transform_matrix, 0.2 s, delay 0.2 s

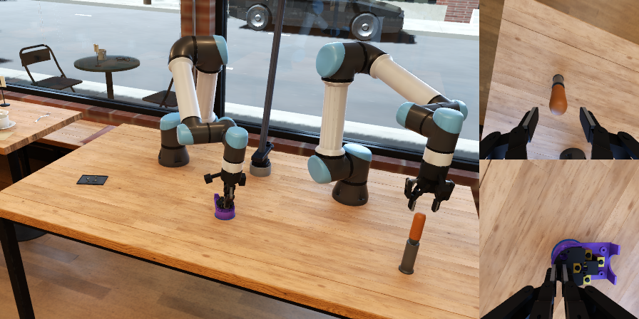R 426 1 839, -5 -12 -99, -88 -47 10, 7. L 472 653 1012, -1 -1 -100, 34 -94 1, 62. Camera 1699 484 1664, -85 -30 -43, -35 94 4
right matrix: 0.481 -0.876 -0.049 0.426 -0.873 -0.472 -0.124 0.001 0.086 0.103 -0.991 0.839; gripper: 0.007
left matrix: 0.941 0.339 -0.005 0.472 0.339 -0.941 -0.013 0.653 -0.009 0.011 -1.000 1.012; gripper: 0.062

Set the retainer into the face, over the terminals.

right matrix: 0.478 -0.878 0.004 0.424 -0.878 -0.478 -0.005 -0.002 0.006 -0.001 -1.000 0.838; gripper: 0.000
left matrix: 0.941 0.339 -0.005 0.472 0.339 -0.941 -0.013 0.653 -0.009 0.010 -1.000 1.013
